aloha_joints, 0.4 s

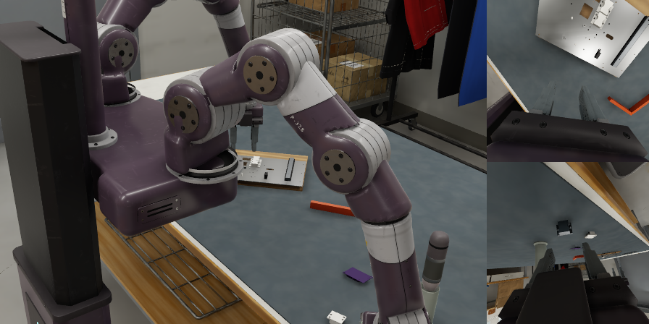R joints 70 56 62 45 50 55 20, 293 -423 81, 47 52 -71, -74 68 0, 56. L joints 8 40 43 72 1 24 -129, 465 246 152, 0 0 -100, 86 -51 0, 46. Torso joints 840. Base. Camera -416 -932 845, 54 71 -45, 81 -59 2
[0.147, 0.705, 0.751, 1.259, 0.012, 0.424, -2.260, 0.49, 1.221, 0.973, 1.081, 0.781, 0.877, 0.957, 0.341, 0.59, 0.840, 0.000, 0.000, 0.000]

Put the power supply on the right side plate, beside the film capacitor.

[0.147, 0.694, 0.750, 1.266, 0.011, 0.428, -2.260, 0.49, 1.248, 1.058, 0.999, 0.789, 0.880, 0.950, 0.326, 0.61, 0.836, 0.000, 0.000, 0.000]
